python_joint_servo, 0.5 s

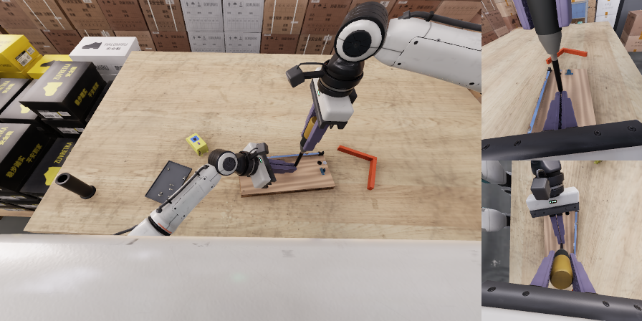R joints 86 42 -87 105 87 -91 -25, 447 -173 196, 0 0 -100, 100 -3 0, 34. L joints 16 3 -41 85 51 -49 134, 444 -161 48, 24 -82 -53, -96 -28 0, 2. Torso joints 402. Base. Camera 138 1 596, 52 1 -86, 1 -100 0
right.servo_j([1.496, 0.725, -1.516, 1.838, 1.512, -1.592, -0.429])
right.gripper.move(0.034)
left.servo_j([0.286, 0.045, -0.713, 1.486, 0.887, -0.860, 2.340])
left.gripper.move(0.002)
torso.move(0.402)
base.move(0.000, 0.000, 0.000)

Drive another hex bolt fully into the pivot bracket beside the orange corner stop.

right.servo_j([1.507, 0.729, -1.508, 1.839, 1.527, -1.600, -0.452])
right.gripper.move(0.024)
left.servo_j([0.286, 0.046, -0.713, 1.489, 0.887, -0.861, 2.341])
left.gripper.move(0.003)
